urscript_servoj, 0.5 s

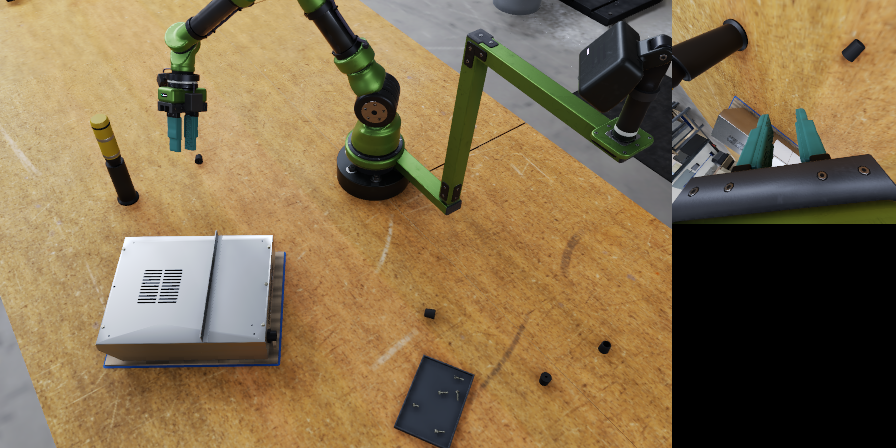R joints 45 27 -3 105 -120 -70 19, 359 -215 112, 36 41 -84, -86 -20 -47, 30. Camera 634 804 997, -36 -55 -75, -83 56 -1
servoj([0.7800, 0.4679, -0.0574, 1.8312, -2.0878, -1.2268, 0.3309])
rq_move(173)

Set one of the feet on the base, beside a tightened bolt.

servoj([0.6866, 0.5784, -0.2279, 1.7466, -2.2250, -1.2380, 0.8995])
